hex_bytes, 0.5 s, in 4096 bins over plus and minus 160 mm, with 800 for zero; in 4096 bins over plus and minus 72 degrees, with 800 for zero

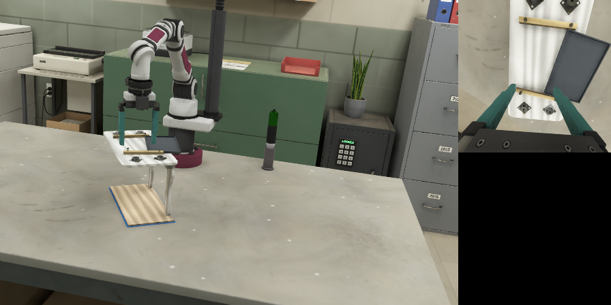R -220 443 1359, 0 100 0, 91 0 40, 80. Camera 669, 3 32 95, 100 -9 0

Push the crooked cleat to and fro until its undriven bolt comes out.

8027FF88B80080080000A
